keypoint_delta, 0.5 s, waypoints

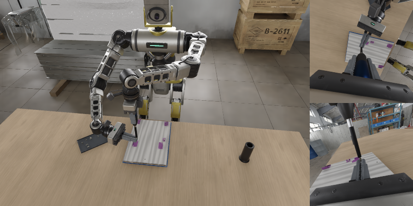R -121 756 645, 95 12 -30, -30 0 -95, 2. L -110 610 641, 0 100 0, 13 0 99, 31. Base. Camera 1590, -2 63 77, 100 3 0

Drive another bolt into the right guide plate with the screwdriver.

R500500500501499505499500496 L500513499497501469505501529 B500500500
